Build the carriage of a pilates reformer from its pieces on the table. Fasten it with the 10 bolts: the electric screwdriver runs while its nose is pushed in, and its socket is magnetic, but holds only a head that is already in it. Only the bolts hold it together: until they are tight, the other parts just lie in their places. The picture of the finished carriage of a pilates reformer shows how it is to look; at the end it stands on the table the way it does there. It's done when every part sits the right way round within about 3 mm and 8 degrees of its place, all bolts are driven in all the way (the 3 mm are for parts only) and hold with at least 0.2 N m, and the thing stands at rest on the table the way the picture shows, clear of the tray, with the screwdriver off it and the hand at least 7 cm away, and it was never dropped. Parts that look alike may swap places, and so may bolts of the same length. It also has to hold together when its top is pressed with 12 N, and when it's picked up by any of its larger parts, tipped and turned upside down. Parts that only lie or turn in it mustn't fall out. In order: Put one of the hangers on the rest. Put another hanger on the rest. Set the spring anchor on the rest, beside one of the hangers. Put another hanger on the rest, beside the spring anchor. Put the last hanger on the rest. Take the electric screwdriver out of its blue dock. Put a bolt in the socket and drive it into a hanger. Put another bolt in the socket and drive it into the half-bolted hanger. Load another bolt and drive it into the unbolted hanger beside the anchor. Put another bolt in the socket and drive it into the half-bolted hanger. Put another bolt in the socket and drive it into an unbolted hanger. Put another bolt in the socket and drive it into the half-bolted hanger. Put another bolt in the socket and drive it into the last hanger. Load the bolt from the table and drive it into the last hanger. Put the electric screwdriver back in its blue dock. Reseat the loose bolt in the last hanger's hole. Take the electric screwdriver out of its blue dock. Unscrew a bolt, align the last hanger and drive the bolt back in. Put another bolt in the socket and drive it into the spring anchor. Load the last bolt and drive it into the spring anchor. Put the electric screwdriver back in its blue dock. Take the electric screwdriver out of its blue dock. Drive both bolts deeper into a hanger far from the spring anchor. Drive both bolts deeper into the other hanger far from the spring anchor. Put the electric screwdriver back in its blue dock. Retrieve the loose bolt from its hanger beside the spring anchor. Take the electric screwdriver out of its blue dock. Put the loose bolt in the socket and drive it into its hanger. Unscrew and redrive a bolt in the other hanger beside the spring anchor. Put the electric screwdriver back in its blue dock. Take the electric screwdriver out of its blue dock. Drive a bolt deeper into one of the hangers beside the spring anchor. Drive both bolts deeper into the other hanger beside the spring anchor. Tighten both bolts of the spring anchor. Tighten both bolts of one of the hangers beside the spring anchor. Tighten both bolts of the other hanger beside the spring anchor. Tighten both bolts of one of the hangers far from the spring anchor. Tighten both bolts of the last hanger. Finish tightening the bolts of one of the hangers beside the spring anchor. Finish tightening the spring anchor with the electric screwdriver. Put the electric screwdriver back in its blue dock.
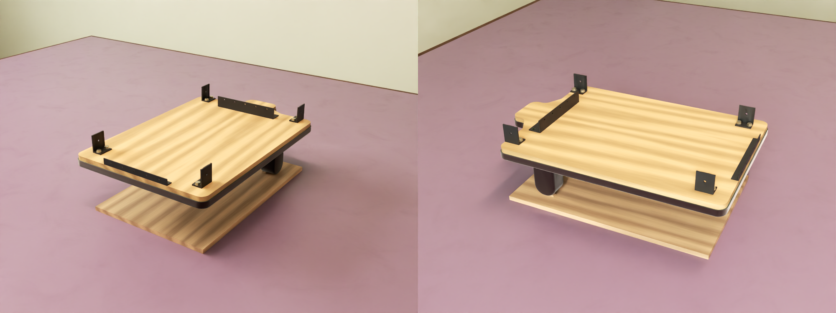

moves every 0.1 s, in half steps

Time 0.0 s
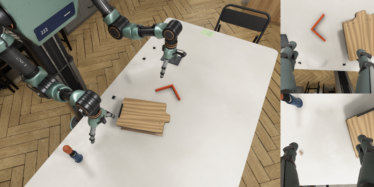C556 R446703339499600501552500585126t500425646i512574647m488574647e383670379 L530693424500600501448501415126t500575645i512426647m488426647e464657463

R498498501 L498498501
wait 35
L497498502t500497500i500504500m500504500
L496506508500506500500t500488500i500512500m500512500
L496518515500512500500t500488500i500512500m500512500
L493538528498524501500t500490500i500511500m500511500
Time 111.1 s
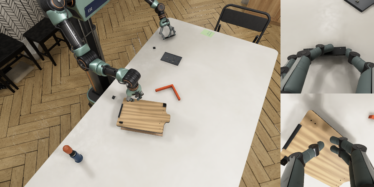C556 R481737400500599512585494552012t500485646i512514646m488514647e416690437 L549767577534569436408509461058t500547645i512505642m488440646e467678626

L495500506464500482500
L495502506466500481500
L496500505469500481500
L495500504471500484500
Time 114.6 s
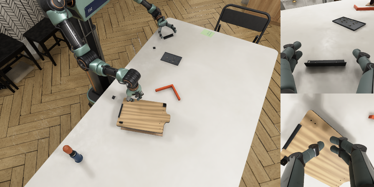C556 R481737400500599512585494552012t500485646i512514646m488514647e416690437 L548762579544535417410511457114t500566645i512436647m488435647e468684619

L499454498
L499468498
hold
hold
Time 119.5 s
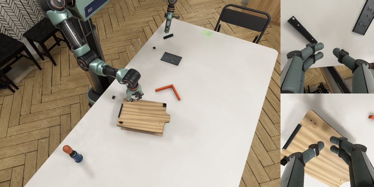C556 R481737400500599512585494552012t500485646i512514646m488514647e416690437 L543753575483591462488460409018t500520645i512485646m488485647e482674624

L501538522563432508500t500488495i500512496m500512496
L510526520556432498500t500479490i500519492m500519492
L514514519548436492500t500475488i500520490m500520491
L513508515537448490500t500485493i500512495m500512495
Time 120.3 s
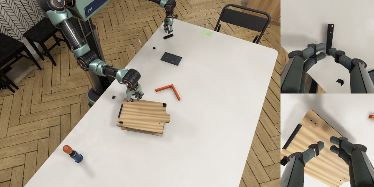C556 R481737400500599512585494552012t500485646i512514646m488514647e416690437 L547759581500600501545501411010t500514645i512487646m488488646e477683616

hold
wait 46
L498500501
L501510502500502500500
L502520503
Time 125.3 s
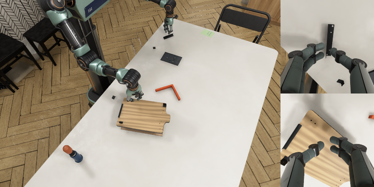C556 R481737400500599512585494552012t500485646i512514646m488514647e416690437 L547759582499600501544501410011t500515645i512486647m488486647e477683615

L504528505500502500500
L504530505500502500500
L501528502
L498522501
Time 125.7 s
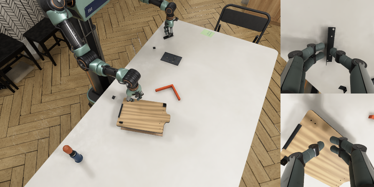C556 R481737400500599512585494552012t500485646i512514646m488514647e416690437 L548766582499600501543501410011t500515645i512486647m488486647e477686611

L497514500
L497506500
hold
hold
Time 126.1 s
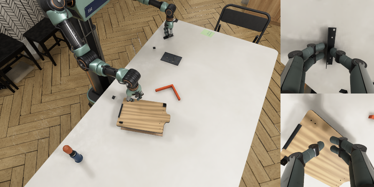C556 R481737400500599512585494552012t500485646i512514646m488514647e416690437 L548768582499600501543501410011t500515645i512486647m488486647e477687610

Lt500497500i500502500m500502500
Lt500495500i500505500m500505500
Lt500495500
Lt500495500i500505500m500505500
Lt500495500i500505500m500505500
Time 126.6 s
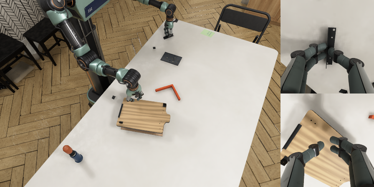C556 R481737400500599512585494552012t500485646i512514646m488514647e416690437 L548768582499600501543501410002t500509646i512491647m488491647e477687610

Lt500496500i500505500m500505500
Lt500498499i500501499m500501499
Lt500496497i500503498m500502498
hold
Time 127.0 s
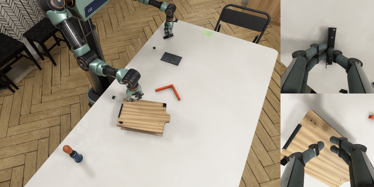C556 R481737400500599512585494552012t500485646i512514646m488514647e416690437 L548768582499600501543501410000t500508645i512492646m488492646e477687610

Lt500494498i500505499m500505499
Lt500495499i500504499
hold
Lt500495498
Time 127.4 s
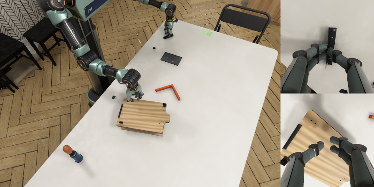C556 R481737400500599512585494552012t500485646i512514646m488514647e416690437 L548768582499600501543501410000t500507646i512493647m488493647e477687610

Lm500504498
hold
L497496500
L497492500
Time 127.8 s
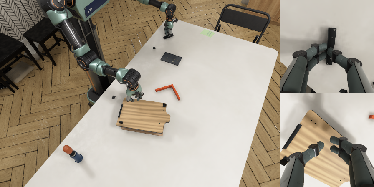C556 R481737400500599512585494552012t500485646i512514646m488514647e416690437 L548768582499600501543501410000t500507646i512493647m488493647e477687610

L499486498
L500480500
L498470501
L498464501
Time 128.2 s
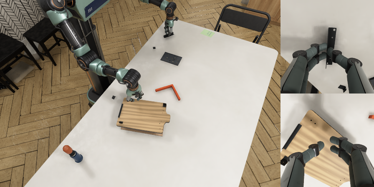C556 R481737400500599512585494552012t500485646i512514646m488514647e416690437 L548763582499600501543501410000t500507646i512493647m488493647e477686612

L498462501
L498462501
L497474500
hold
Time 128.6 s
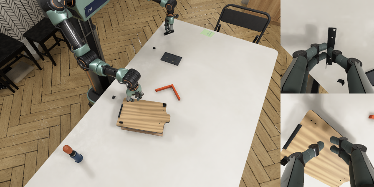C556 R481737400500599512585494552012t500485646i512514646m488514647e416690437 L548758582499600501543501410000t500507646i512493647m488493647e478682616

hold
L498498501
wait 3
Li500504498
hold
hold
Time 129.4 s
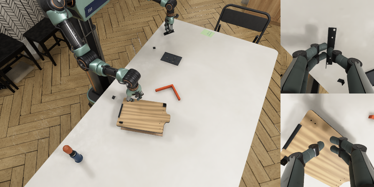C556 R481737400500599512585494552012t500485646i512514646m488514647e416690437 L549758582499600501543501410000t500507646i512493647m488493647e478682616

hold
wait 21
L496496498500506500500
L494496492500516500500
L490494480500532500500
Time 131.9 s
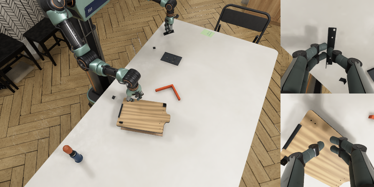C556 R481737400500599512585494552012t500485646i512514646m488514647e416690437 L548757581499600501536502407000t500507646i512493647m488493647e478683616

L484492465497556500500
L477486452497578500500
L470482445497598500500
L469480441497606500500
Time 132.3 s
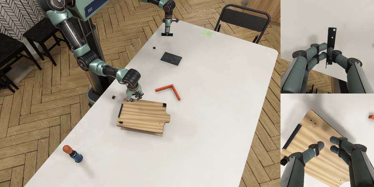C556 R481737400500599512585494552012t500485646i512514646m488514647e416690437 L544755571499600500478500402000t500507646i512493647m488493647e476686613

L470480440497612500500
L477480442498610497500
L488482447498610497500
L502488452498606497500
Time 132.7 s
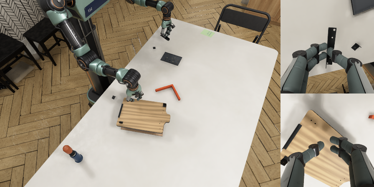C556 R481737400500599512585494552012t500485646i512514646m488514647e416690437 L540752559500600499416500445000t500507646i512493647m488493647e473691606

L520494453498604497500i500504499
L534498455499598496500
L541500455499598496500
L540500453498598497500
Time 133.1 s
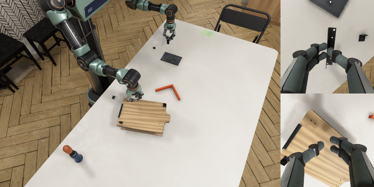C556 R481737400500599512585494552012t500485646i512514646m488514647e416690437 L547752550501600497401501512000t500507646i512493647m488493647e477695594

L539498449498600497500
L535496447499600496500
L532494442499600496500
L531490437498602497500
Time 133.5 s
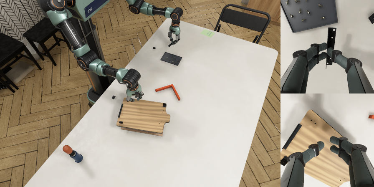C556 R481737400500599512585494552012t500485646i512514646m488514647e416690437 L554751538500600495433503574000t500507646i512493647m488493647e483695580

L528484434498604497500
L526480431498606497500
L522478429498608497500
L519476429498608497500
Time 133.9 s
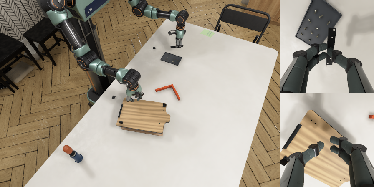C556 R481737400500599512585494552012t500485646i512514646m488514647e416690437 L560748524497600495501506600000t500507646i512493647m488493647e490692565

L515474427496610495500
L515468422496614495500
L511464420499614496500
L508460420499614496500
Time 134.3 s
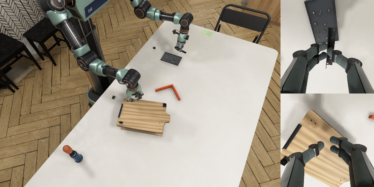C556 R481737400500599512585494552012t500485646i512514646m488514647e416690437 L562742508496600496572506569000t500507646i512493647m488493647e495686551

L503460420498612497500
L500458423498610497500
L499460431499598496500
L498466447500582497500
